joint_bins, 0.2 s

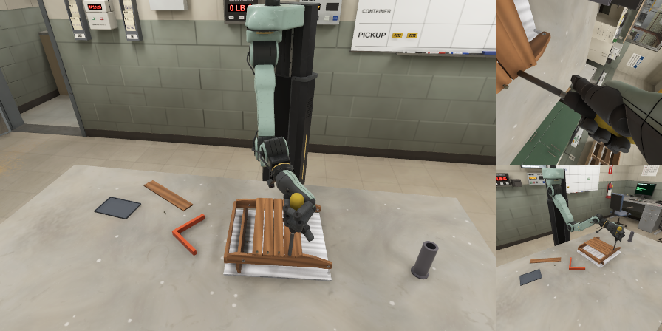R joints -42 32 92 12 -56 -95, 666 526 217, 92 21 -34, -26 95 -13, 0, tips 79 115 95, 28 40 87, 7 39 85, -14 34 72. Torso joints 534. Base. Camera 1147 823 768, -64 -56 -53, -65 76 -1

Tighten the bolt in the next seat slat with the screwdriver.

128 128 128 128 128 128 0 128 128 128 128 128 128 128 128 128 128 128 128 128 128 128 128
